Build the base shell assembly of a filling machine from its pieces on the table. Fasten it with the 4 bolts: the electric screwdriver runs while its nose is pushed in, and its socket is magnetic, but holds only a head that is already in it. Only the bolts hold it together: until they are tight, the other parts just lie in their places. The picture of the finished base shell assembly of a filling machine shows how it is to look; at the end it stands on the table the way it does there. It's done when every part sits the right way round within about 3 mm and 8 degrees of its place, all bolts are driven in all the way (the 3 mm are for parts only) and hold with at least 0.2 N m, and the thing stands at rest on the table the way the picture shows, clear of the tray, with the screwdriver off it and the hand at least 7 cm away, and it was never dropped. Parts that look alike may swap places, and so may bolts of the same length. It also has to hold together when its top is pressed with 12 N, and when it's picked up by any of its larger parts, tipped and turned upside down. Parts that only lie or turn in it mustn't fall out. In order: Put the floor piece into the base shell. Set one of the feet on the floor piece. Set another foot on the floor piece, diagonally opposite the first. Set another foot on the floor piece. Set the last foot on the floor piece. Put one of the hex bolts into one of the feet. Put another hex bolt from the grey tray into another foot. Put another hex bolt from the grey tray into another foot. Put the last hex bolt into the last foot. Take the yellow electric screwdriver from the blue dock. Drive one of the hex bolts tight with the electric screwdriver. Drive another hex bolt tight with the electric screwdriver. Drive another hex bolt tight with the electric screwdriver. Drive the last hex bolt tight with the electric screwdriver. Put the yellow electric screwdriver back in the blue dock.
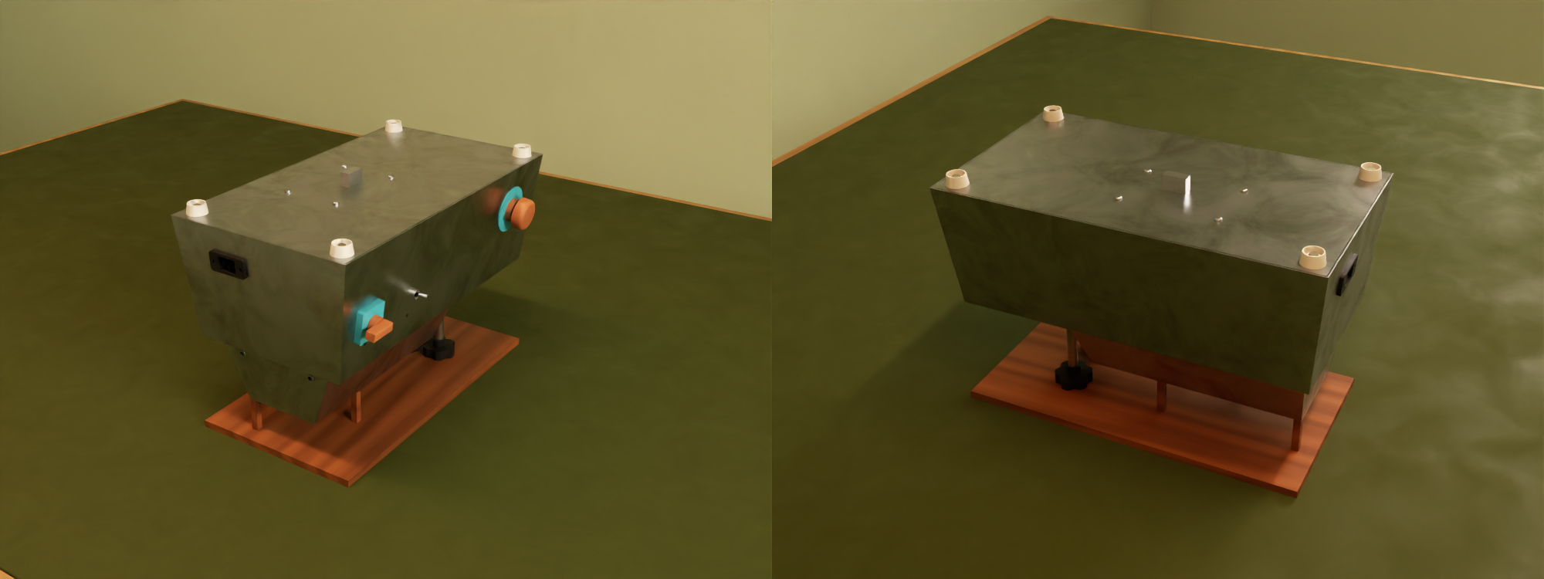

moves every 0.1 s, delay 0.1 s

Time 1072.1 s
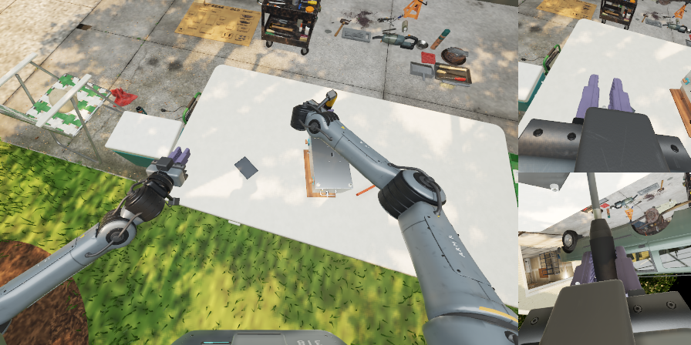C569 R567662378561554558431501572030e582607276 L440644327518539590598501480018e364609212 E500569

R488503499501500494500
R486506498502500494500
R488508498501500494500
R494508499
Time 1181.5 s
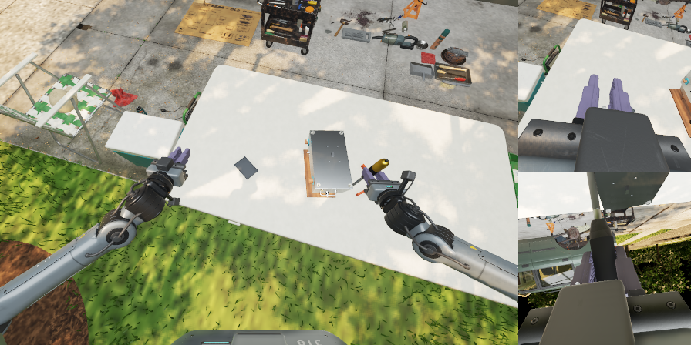C569 R599661312506555583400502506030e644582210 L440644327518539590598501480018e364609212 E500569

R546481498495514503500
R552487496494516503500
R554492494494517503500
R555496491494518502500
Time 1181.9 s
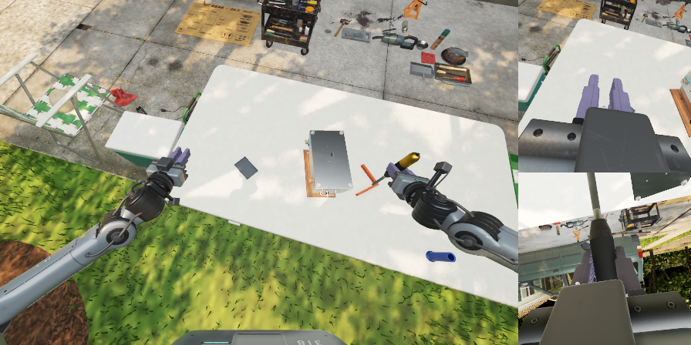C569 R618653311519562576403499526030e646565209 L440644327518539590598501480018e364609212 E500569

R555498488495520502500
R554500485495522502500
R553501482495522501500
R551503479496522501500
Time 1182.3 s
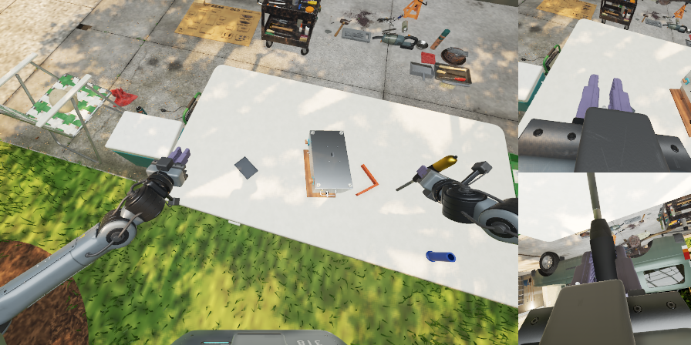C569 R639652307535568564413498549030e645558208 L440644327518539590598501480018e364609212 E500569

R549505475497523500500
R547506471497524499500
R544507469498523498500
R542509465499523498500
